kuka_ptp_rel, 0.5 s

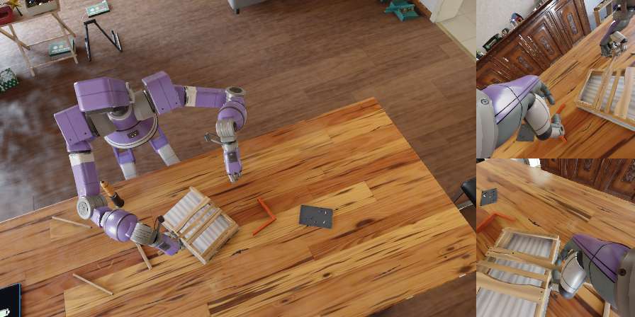R joints 81 18 -46 73 62 -84 36, 563 -12 880, -49 35 -80, 87 24 -42, 3, tips 18 33 106, 18 58 108, 7 45 63, -10 43 56. L joints 61 67 -14 120 69 -83 20, 482 299 1023, 0 0 -100, -97 26 0, 12, tips 17 -28 106, 18 -67 108, 6 -43 74, -10 -40 66. Torso joints 419. Base. Camera 1237 51 2397, -50 19 -84, 45 89 -7

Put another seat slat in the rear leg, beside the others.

R: PTP_REL {A1 -0.12, A2 0.27, A3 0.17, A4 0.08, A5 0.21, A6 0.03, A7 -0.23}
R: GRIP(0.0)
L: PTP_REL {A1 0.63, A2 -0.40, A3 -0.45, A4 0.26, A5 -0.36, A6 -0.54, A7 0.39}
L: GRIP(12.7)
SET_base({forward 3.4, left 53.2, turn_left 7.47})
